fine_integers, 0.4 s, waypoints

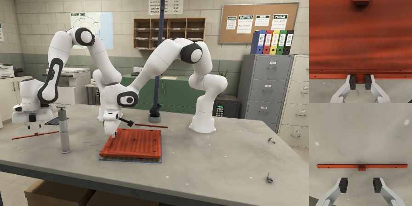R 451 -651 60, 0 0 -100, -67 75 0, 48. L 436 -139 66, 0 0 -100, 99 17 0, 17. Camera 1290 263 494, -95 -20 -25, -21 98 3
45083,-65144,6035,-11171,29337,-61,4800,43563,-13922,6640,-20194,-24002,9,1664

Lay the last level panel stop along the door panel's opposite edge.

45144,-65223,5957,-10941,29388,4,4800,43759,-13885,5840,-20197,-23999,11,0
